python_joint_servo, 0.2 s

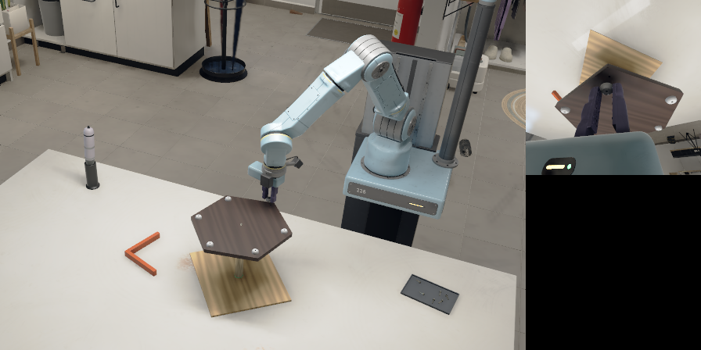R joints 11 38 -29 106 13 50 -51, 485 -257 231, 0 0 -100, 27 96 0, 18. Torso joints 588. Base. Camera 1855 178 1266, -79 -27 -56, -36 93 6
arm.servo_j([0.189, 0.660, -0.500, 1.853, 0.226, 0.864, -0.897])
arm.gripper.move(0.018)
torso.move(0.588)
base.move(0.000, 0.000, 0.000)

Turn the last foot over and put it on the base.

arm.servo_j([0.187, 0.665, -0.494, 1.855, 0.229, 0.854, -0.900])
arm.gripper.move(0.014)
